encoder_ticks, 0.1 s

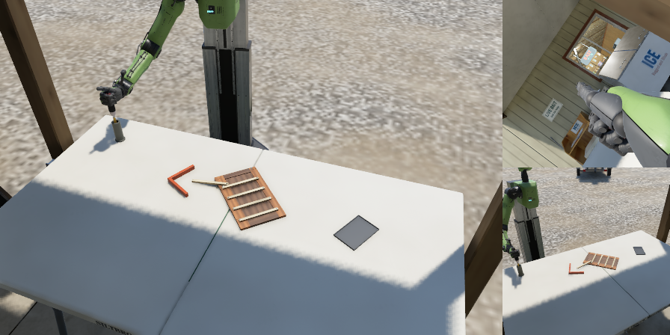R joints 5 32 73 23 122, 606 -363 244, 75 64 14, 63 -76 12, 0, tips 65 95 80, 23 35 61, 5 31 57, -11 29 54. Torso joints 764. Base. Camera 2078 435 1197, -75 -11 -65, -13 99 -1
2109,2410,2874,2314,3433,0,65,95,80,23,35,61,5,31,57,-11,29,54,764,0,0,2048

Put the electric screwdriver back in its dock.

2120,2388,2821,2347,3411,0,64,95,80,22,39,60,5,36,56,-11,32,51,764,0,0,2048
